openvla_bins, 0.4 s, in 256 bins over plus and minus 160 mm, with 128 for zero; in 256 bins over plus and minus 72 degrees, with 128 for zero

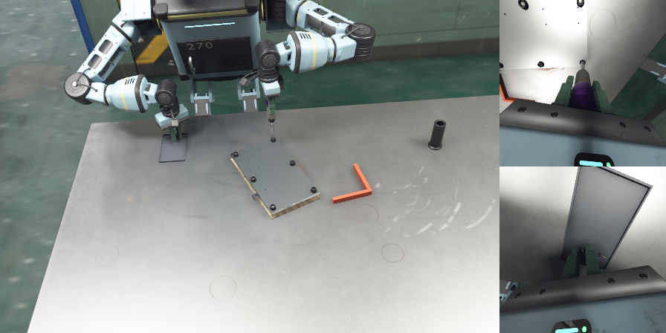R -272 -109 1930, 8 70 71, -86 41 -31, 12. L 71 -201 1746, 8 70 71, -19 -69 70, 34. Base. Camera 1287, -8 -70 -71

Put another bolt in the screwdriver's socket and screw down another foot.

128 125 125 128 128 128 28 128 128 128 128 128 128 1 128 128 128
